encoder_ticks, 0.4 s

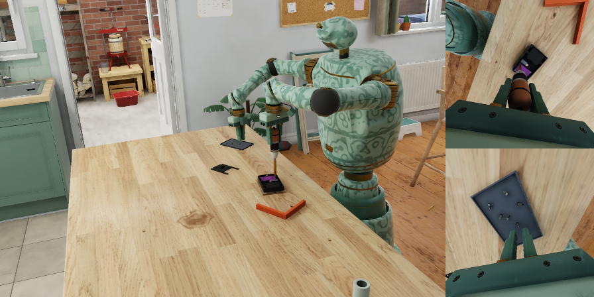R joints 92 79 -103 107 110 -80 -59, 413 -418 800, -3 9 -100, -94 -34 0, 13. L joints 109 24 -94 110 129 -104 42, 438 54 951, 0 -2 -100, 97 25 -1, 35. Torso joints 257. Base. Camera 1096 1550 1566, -26 -89 -37, -95 31 -6
3091,2952,873,3270,3298,1136,1371,13,3284,2322,980,3297,3512,867,2530,35,257,0,0,2048

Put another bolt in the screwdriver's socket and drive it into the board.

3072,2937,867,3252,3281,1158,1359,20,3274,2322,976,3302,3497,874,2532,0,257,0,0,2048
